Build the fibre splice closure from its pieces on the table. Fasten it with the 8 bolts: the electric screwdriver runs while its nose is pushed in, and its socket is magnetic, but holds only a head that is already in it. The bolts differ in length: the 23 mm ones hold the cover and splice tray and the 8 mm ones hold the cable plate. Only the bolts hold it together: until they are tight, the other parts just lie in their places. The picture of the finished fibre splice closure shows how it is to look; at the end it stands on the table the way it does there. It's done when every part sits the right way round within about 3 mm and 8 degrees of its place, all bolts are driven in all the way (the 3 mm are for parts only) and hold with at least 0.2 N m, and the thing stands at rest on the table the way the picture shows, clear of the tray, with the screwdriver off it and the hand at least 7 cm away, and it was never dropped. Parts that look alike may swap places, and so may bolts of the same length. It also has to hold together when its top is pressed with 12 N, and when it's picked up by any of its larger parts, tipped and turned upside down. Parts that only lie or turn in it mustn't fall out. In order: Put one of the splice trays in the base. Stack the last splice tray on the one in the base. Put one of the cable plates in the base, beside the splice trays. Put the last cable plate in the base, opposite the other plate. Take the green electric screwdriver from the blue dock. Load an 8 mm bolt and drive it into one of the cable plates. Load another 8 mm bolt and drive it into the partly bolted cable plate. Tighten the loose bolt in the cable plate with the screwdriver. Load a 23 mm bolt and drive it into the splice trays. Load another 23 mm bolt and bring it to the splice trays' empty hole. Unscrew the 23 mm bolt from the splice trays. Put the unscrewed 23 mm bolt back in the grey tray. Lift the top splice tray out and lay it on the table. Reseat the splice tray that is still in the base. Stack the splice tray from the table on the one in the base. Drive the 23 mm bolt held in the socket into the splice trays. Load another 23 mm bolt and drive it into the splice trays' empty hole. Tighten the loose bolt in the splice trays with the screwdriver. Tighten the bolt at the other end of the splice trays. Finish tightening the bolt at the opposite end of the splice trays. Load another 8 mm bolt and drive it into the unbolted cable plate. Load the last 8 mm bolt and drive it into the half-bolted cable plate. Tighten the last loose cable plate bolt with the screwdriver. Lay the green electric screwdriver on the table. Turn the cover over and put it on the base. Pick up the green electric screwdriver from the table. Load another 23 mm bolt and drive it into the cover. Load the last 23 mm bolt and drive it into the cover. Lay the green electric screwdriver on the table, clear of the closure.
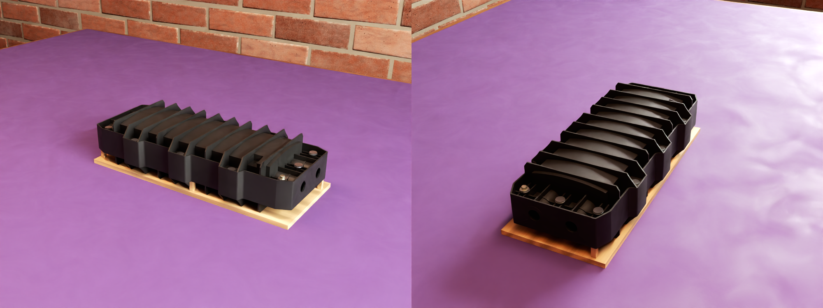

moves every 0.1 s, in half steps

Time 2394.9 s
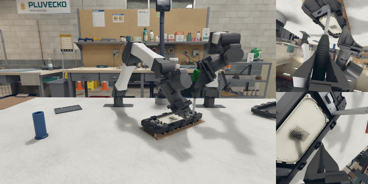C513 R556561404555583493583446514002 L568529422419555519482507402035

hold
hold
hold
hold
hold
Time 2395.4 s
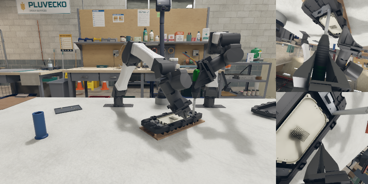C513 R556561404555583493583446514002 L568529422419555519482507402035

hold
hold
hold
hold
hold
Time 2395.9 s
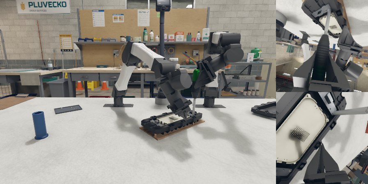C513 R556561404555583493583446514002 L568529422419555519482507402035

hold
hold
hold
hold
hold
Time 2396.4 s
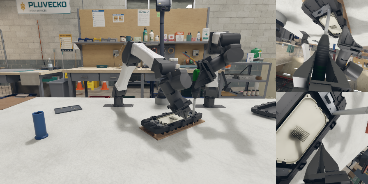C513 R556561404555583493583446514002 L568529422419555519482507402035

hold
hold
hold
hold
hold
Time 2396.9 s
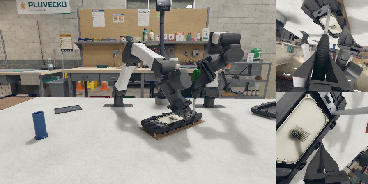C513 R556561404555583493583446514002 L568529422419555519482507402035

hold
hold
hold
hold
hold
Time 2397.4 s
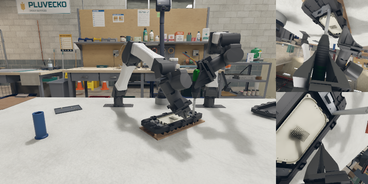C513 R556561404555583493583446514002 L568529422419555519482507402035

hold
hold
hold
L492494494498500506500
L492472498492500510500
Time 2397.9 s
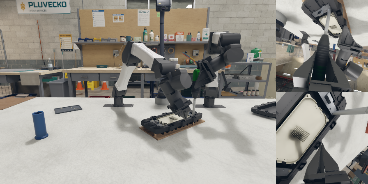C513 R556561404555583493583446514002 L568529422419555519482507402035

L492454502486502512500
L496456498480504510500
L496460494476506508500
L494456498478504510500
L490458498486502512500
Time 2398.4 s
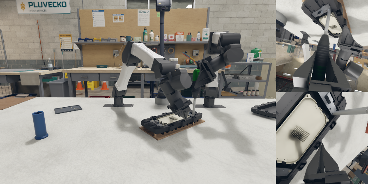C513 R556561404555583493583446514002 L568529422419555519482506402035

L488474496494502510500
L488490492500500508500
L488496492502500506500
L490500492
L492502492
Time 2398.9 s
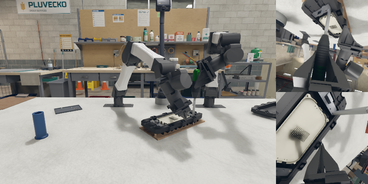C513 R556561404555583493583446514002 L568529422419555519482507402035

L492500492500500504500
hold
hold
hold
hold
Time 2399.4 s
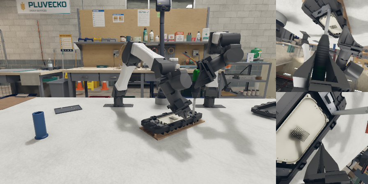C513 R556561404555583493583446514002 L568529422419555519482507402035

hold
hold
hold
hold
hold
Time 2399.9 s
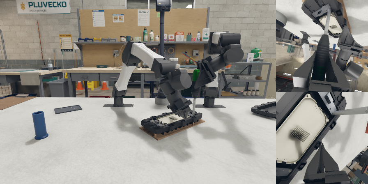C513 R556561404555583493583446514002 L568529422419555519482507402035

hold
hold
hold
hold
hold
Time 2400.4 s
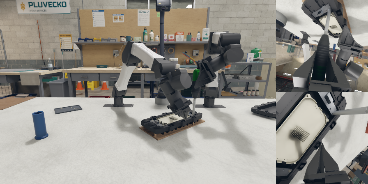C513 R556561404555583493583446514002 L568529422419555519482507402035

hold
hold
hold
hold
hold
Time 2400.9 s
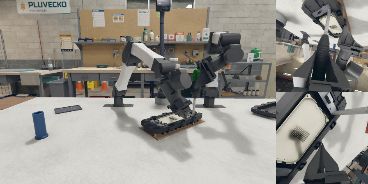C513 R556561404555583493583446514002 L568529422419555519482507402035

hold
hold
hold
hold
hold
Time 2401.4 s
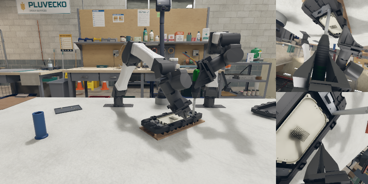C513 R556561404555583493583446514002 L568529422419555519482507402035

hold
hold
hold
hold
hold
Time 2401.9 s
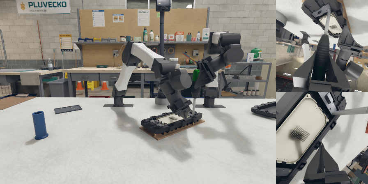C513 R556561404555583493583446514002 L568529422419555519482507402035

hold
hold
hold
hold
hold
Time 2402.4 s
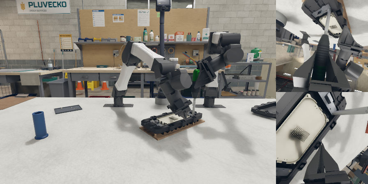C513 R556561404555583493583446514002 L568529422419555519482507402035

hold
hold
hold
hold
hold
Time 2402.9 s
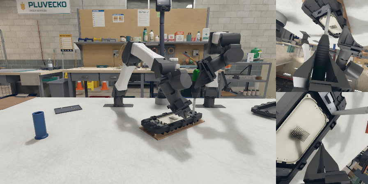C513 R556561404555583493583446514002 L568529422419555519482507402035

hold
hold
hold
hold
hold
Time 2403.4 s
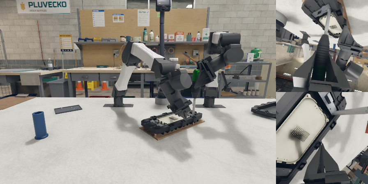C513 R556561404555583493583446514002 L568529422419555519482507402035

hold
L490480498494500508500
L488458504488500512500
L492456502482502510500
L498462494476506508500
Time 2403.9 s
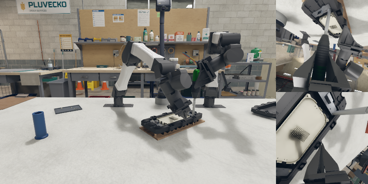C513 R556561404555583493583446514002 L567529422419555519481507402035

L496460496478504508500
L490460498484502512500
L488472498492502512500
L488488496500500510500
L488496494502500508500
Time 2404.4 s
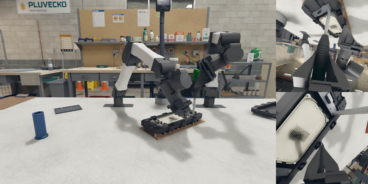C513 R556561404555583493583446514002 L568529422419555519481506402035

L490500494502502506500
L492502494
L492502494502502504500
hold
hold
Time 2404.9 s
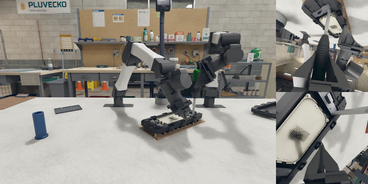C513 R556561404555583493583446514002 L568529422419555519481507402035

hold
hold
hold
hold
hold
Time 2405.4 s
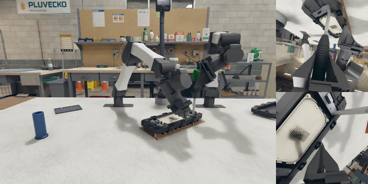C513 R556561404555583493583446514002 L568529422419555519481507402035

hold
hold
hold
hold
hold
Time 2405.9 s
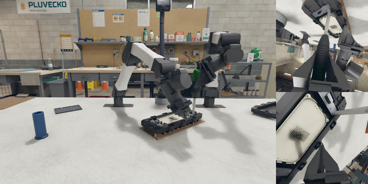C513 R556561404555583493583446514002 L568529422419555519481507402035

hold
hold
hold
hold
hold
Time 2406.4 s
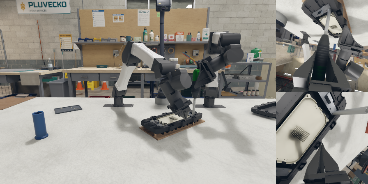C513 R556561404555583493583446514002 L568529422419555519481507402035

hold
hold
hold
hold
hold
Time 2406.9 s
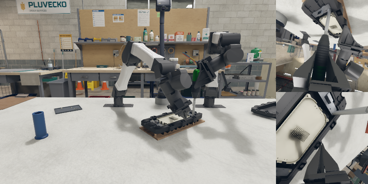C513 R556561404555583493583446514002 L568529422419555519481507402035

hold
hold
hold
hold
hold
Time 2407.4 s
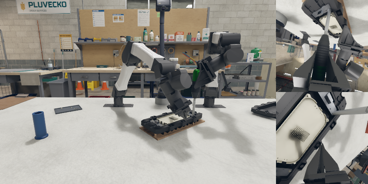C513 R556561404555583493583446514002 L568529422419555519481507402035

hold
hold
hold
hold
hold
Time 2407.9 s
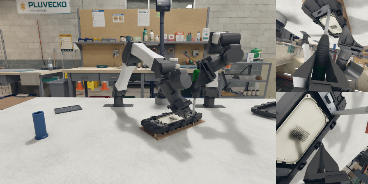C513 R556561404555583493583446514002 L568529422419555519481507402035

hold
hold
hold
hold
hold
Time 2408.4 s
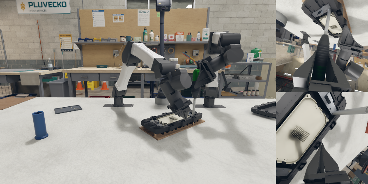C513 R556561404555583493583446514002 L568529422419555519481507402035

hold
hold
hold
hold
hold
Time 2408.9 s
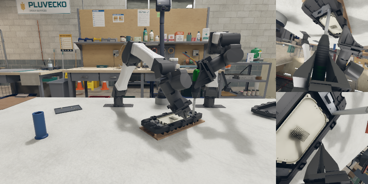C513 R556561404555583493583446514002 L568529422419555520481507402035

hold
hold
L492480500494500508500
L492456506488500514500
L492446508484500516500
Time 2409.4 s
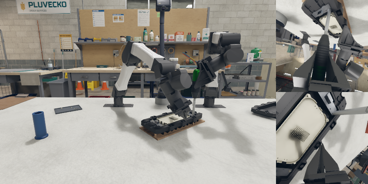C513 R556561404555583493583446514002 L568529422419555519481507402035

L490442510482502516500
L490442510
hold
hold
hold
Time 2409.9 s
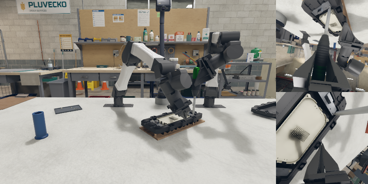C513 R556561404555583493583446514002 L568527423418555517481503402035

hold
hold
hold
hold
hold
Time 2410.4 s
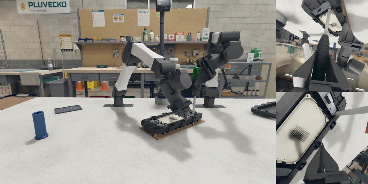C513 R556561404555583493583446514002 L568527423418555517481503402035

hold
hold
hold
hold
hold
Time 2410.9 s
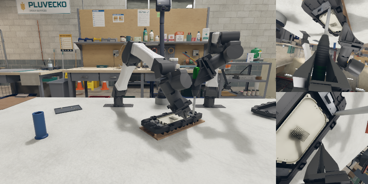C513 R556561404555583493583446514002 L568527423418555517481503402035

hold
hold
hold
hold
hold
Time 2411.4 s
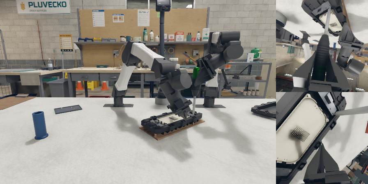C513 R556561404555583493583446514002 L568527423418555517481503402035

hold
hold
hold
hold
hold
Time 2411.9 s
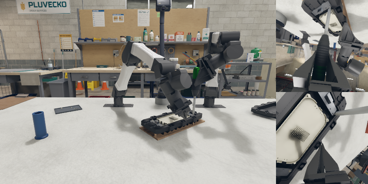C513 R556561404555583493583446514002 L568527423418555517481503402035

hold
hold
hold
hold
hold
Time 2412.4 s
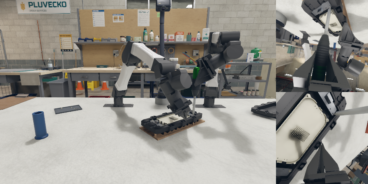C513 R556561404555583493583446514002 L568527423418555517481503402035

hold
hold
hold
hold
hold
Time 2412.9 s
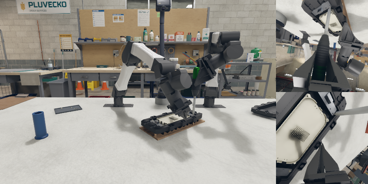C513 R556561404555583493583446514002 L568527423418555517481503402035

hold
hold
hold
hold
hold
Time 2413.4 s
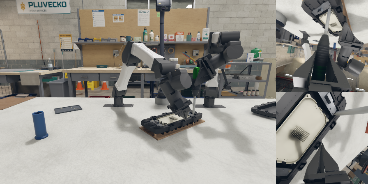C513 R556561404555583493583446514002 L568527423418555517481503402035

hold
hold
hold
hold
hold
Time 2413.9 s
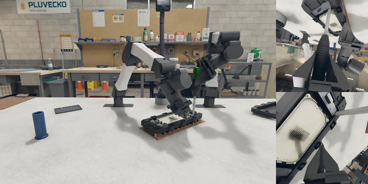C513 R556561404555583493583446514002 L568527423418555517481503402035

hold
hold
hold
hold
L488466504494500512500
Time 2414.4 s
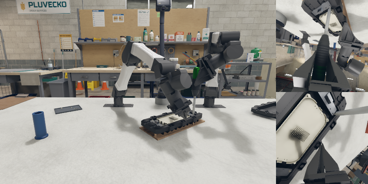C513 R556561404555583493583446514002 L568527423418555517481503402035

L488472502496500512500
L488474502
L488474500
hold
hold
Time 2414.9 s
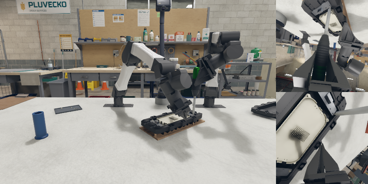C513 R556561404555583493583446514002 L568527423418555517481503402035

hold
hold
hold
hold
hold
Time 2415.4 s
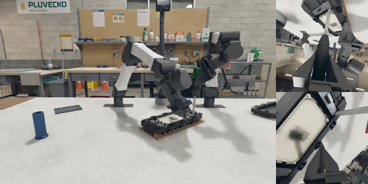C513 R556561404555583493583446514002 L568527423418555517481503402035

hold
hold
hold
hold
hold
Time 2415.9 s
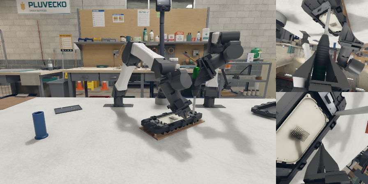C513 R556561404555583493583446514002 L568527423418555517481503402035

hold
hold
hold
hold
hold
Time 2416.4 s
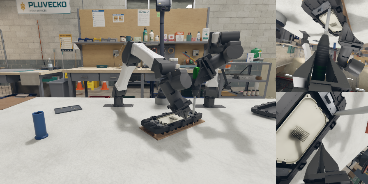C513 R556561404555583493583446514002 L568527423418555517481503402035

hold
hold
hold
hold
hold
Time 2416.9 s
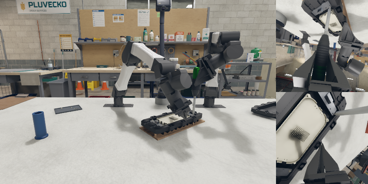C513 R556561404555583493583446514002 L568527423418555517481503402035

hold
hold
hold
hold
hold
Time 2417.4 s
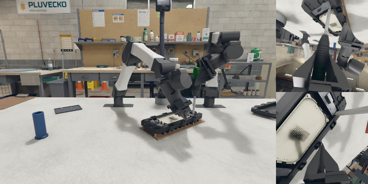C513 R556561404555583493583446514002 L568527423418555517481503402035

hold
hold
hold
hold
hold
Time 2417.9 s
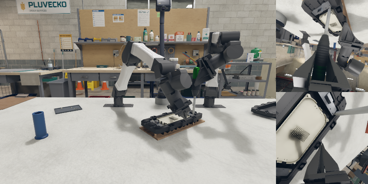C513 R556561404555583493583446514002 L568527423418555517481503402035

hold
hold
hold
hold
hold
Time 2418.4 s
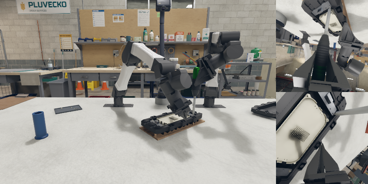C513 R556561404555583493583446514002 L568527423418555517481503402035

hold
hold
hold
hold
hold
